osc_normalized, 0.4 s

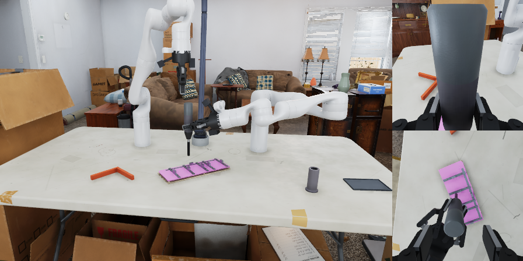R 432 -25 383, 0 0 -100, -97 -26 0, 62. L 433 8 227, -24 -93 -26, -97 25 0, 37. Camera 1583 190 542, -95 -13 -28, -13 99 0

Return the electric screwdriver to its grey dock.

[-0.002, -0.322, 0.070, 0.000, 0.000, 0.000, -0.46, 0.046, 0.320, 0.055, 0.151, 0.013, 0.180, 0.36]
